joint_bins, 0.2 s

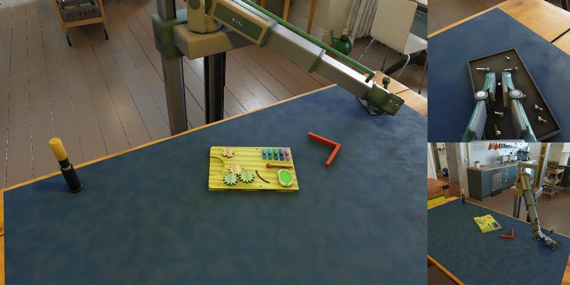R joints -35 71 205 204 54 -94 65, 566 590 21, -68 51 -53, 60 80 0, 10. Torso joints 694. Base. Camera 1313 -603 872, -66 33 -67, 45 89 0

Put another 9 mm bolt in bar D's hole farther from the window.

128 128 128 128 128 128 128 19 128 128 128 128
